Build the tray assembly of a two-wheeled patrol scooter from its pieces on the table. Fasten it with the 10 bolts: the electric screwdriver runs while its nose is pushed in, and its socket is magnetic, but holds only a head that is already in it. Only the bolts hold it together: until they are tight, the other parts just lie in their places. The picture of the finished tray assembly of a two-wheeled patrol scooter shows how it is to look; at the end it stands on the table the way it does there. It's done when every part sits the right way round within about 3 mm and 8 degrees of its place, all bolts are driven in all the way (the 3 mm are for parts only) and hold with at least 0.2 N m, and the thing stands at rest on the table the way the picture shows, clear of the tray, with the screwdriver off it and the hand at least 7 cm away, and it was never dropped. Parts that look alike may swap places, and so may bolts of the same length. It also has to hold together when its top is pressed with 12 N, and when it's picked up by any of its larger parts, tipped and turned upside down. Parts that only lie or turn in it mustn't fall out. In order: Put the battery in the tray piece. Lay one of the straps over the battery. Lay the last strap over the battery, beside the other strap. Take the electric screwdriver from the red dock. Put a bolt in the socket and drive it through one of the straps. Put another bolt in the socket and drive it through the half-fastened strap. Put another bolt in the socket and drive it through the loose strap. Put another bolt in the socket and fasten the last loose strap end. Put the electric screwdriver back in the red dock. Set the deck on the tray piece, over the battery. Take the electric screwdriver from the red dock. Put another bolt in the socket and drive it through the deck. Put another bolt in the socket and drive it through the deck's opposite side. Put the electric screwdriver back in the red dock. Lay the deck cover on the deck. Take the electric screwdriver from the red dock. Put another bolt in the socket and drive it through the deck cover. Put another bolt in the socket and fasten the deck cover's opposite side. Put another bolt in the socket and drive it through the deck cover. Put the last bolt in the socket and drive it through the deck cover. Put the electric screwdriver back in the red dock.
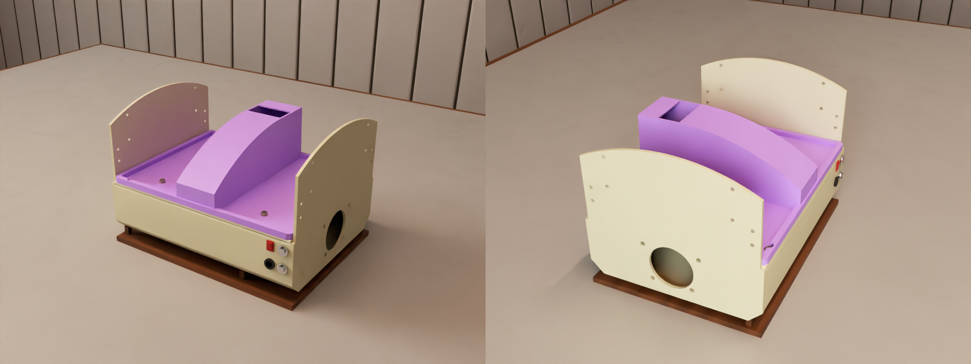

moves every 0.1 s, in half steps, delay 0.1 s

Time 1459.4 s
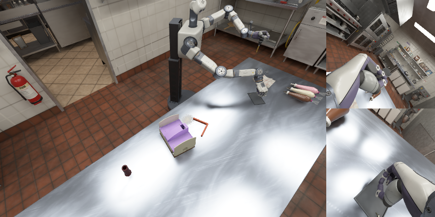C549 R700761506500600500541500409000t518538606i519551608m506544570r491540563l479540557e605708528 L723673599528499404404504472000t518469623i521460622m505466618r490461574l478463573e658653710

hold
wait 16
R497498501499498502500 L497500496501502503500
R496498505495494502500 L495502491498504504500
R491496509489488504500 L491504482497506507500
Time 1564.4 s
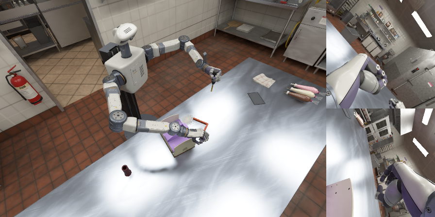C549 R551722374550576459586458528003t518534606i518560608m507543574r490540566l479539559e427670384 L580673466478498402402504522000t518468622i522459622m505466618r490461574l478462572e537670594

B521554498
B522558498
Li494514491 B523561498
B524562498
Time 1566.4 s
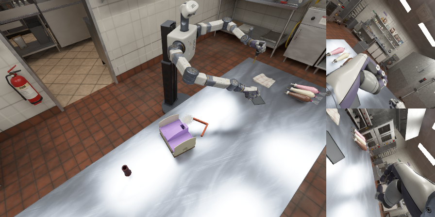C549 R660722462549576457587458526003t518534606i518560608m507543574r490540566l479539559e537670475 L692673554475497403403505524000t518468622i522459622m505466618r490461574l478462572e652670682

B515541498
B513538499
B511533499
B510527499
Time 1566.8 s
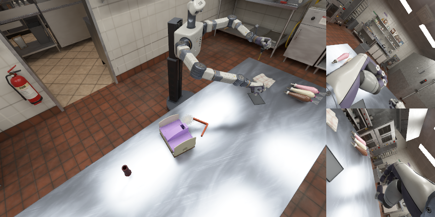C549 R675722474549576457587458525003t518534606i518560608m507543574r490540566l479539559e552670488 L707673566475497403403505525000t518468622i522459622m505466618r490461574l478462572e668670694

B508523500
Lt504483494 B506518500
B505512500
B502507500
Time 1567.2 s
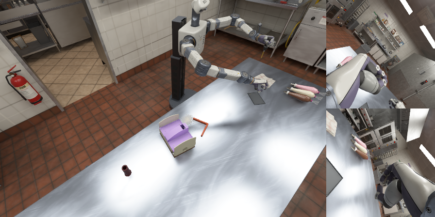C549 R684722481549576457587458525003t518534606i518560608m507543574r490540566l479539559e561670495 L716673573475497403403505525000t518468622i522459622m505466618r490461574l478462572e678670702

hold
hold
hold
hold
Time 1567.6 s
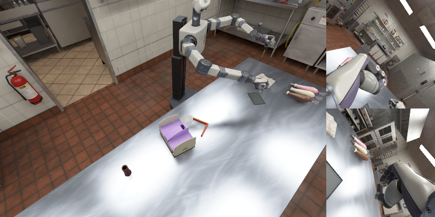C549 R685722482549576457587458525003t518534606i518560608m507543574r490540566l479539559e562670496 L717673574475497403403505525000t518468622i522459622m505466617r490461574l478462572e678670702

hold
hold
hold
Lt503483494
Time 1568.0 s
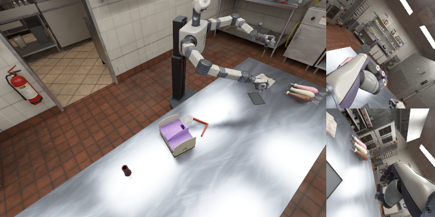C549 R685722482549576457587458525003t518534606i518560608m507543574r490540566l479539559e562670496 L717673574475497403403505525000t518468622i522459622m505466617r490461574l478462572e678670702

hold
hold
hold
hold
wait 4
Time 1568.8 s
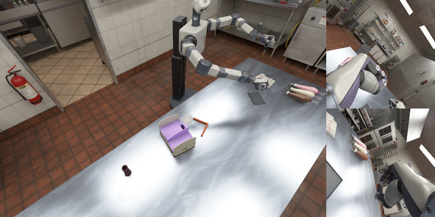C549 R685722482549576457587458525003t518534606i518560608m507543574r490540566l479539559e562670496 L717673574475497403403505525000t518468622i521459622m505466617r490461574l478462572e678670702

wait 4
Li494516490
hold
hold
R499502502502504501500
R499504506504508500500
R501508512507516499500
R500514518511524501500
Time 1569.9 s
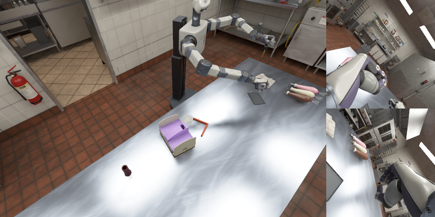C549 R685723483547577456588457520003t518534606i518560608m507543574r490540566l479539559e562671496 L717673574475497403403505525000t518468622i521459622m505466617r490461574l478462572e678670702

R503522526515534501500
R505528531521544499500
R504532535522548499500
R504532535524550500500e548524520
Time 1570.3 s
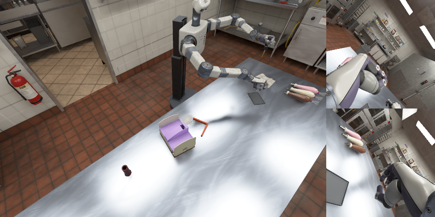C549 R685728488535583456590457490003t518534606i518560608m507543574r490540566l479539559e565677497 L717673574475497403403505525000t518468622i521459622m505466617r490461574l478462572e678670702

R504532535524552500500
R505532536524554500500
R504532537525554499500
R504530537525552499500e559522539
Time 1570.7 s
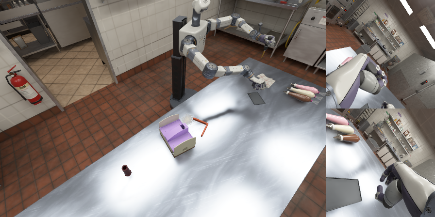C549 R685736496519590462577462449003t518534606i518560608m507543574r490540566l479539559e576683503 L717673574475497403403505525000t518468622i521459622m505466617r490461574l478462572e678670702

R503532537526552501500
R503532537526552501500
R501534536524552500500
R502530534524552500500
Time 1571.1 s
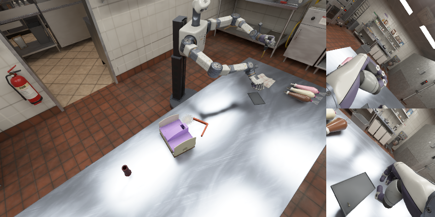C549 R685743504507597476550476417003t518534606i518560608m507543574r490540566l479539559e589689511 L717673574475497403403505525000t518468622i521459622m505466617r490461574l478462572e678670702

R503534532524552500500e550516552
R501534531524550500500
R500538529520542500500
R499542526515534501500
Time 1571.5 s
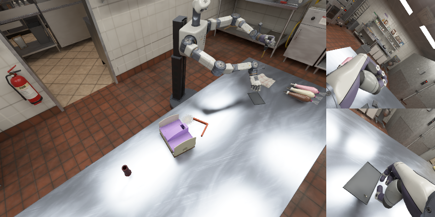C549 R685751512501600492515492401003t518534606i518560608m507543574r490540566l479539559e599693522 L717673574475497403403505525000t518468622i521459622m505466617r490461574l478462572e678670702

R500538518511524501500
R500530509509516500500
R501520503
R498514499500502500500
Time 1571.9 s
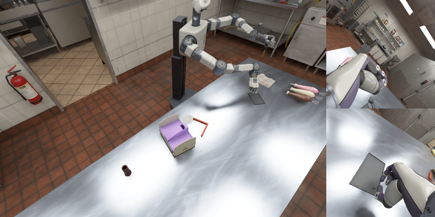C549 R685758515500600500499500400003t518534606i518560608m507543574r490540566l479539559e603697530 L717673574475497403403505525000t518468622i521459622m505466617r490461574l478462572e678670702

R498508499
Li494516490
hold
hold
R500500500 Lt503483495
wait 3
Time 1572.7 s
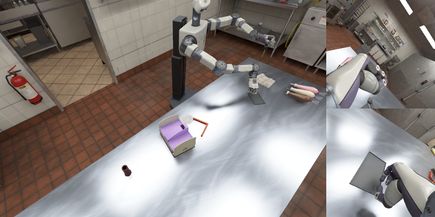C549 R685760515500600500499500400003t518534606i518560608m507543574r490540566l479539559e604698531 L717673574475497403403505525000t518468623i521459622m505466617r490461574l478462572e678670702

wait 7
R499504502500502500500
R499510502500504500500
R500520500501506498500
R501526498501508498500
R500526500
